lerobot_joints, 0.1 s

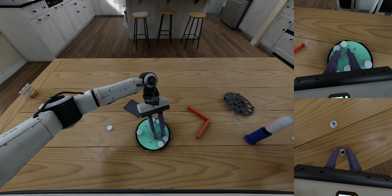R joints 123 122 -125 86 -106 68 0, 236 -710 23, 22 -13 -97, -50 -87 0, 33. L joints 63 5 -77 68 -84 94 -99, 353 -56 35, -53 -20 -82, -35 94 0, 32. Torso joints 341. Base. Head 0 50. Camera 147 0 545, 64 0 -77, 0 -100 0
{"right_j1.pos": 122.6, "right_j2.pos": 121.8, "right_j3.pos": -124.7, "right_j4.pos": 85.9, "right_j5.pos": -106.2, "right_j6.pos": 68.2, "right_j7.pos": 0.1, "right_grip.pos": 26, "left_j1.pos": 62.5, "left_j2.pos": 4.9, "left_j3.pos": -77.5, "left_j4.pos": 67.9, "left_j5.pos": -84.5, "left_j6.pos": 93.6, "left_j7.pos": -98.6, "left_grip.pos": 25, "t1.pos": 340.8, "forward.pos": 0.0, "left.pos": 0.0, "turn_left.pos": 0.0, "pan.pos": 0.0, "tilt.pos": 50.0}

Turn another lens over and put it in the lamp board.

{"right_j1.pos": 122.7, "right_j2.pos": 121.8, "right_j3.pos": -125.7, "right_j4.pos": 85.8, "right_j5.pos": -106.2, "right_j6.pos": 67.3, "right_j7.pos": 0.3, "right_grip.pos": 25, "left_j1.pos": 62.5, "left_j2.pos": 4.9, "left_j3.pos": -77.5, "left_j4.pos": 67.9, "left_j5.pos": -84.5, "left_j6.pos": 93.6, "left_j7.pos": -98.6, "left_grip.pos": 25, "t1.pos": 340.8, "forward.pos": 0.1, "left.pos": 0.0, "turn_left.pos": 0.0, "pan.pos": -0.1, "tilt.pos": 50.0}
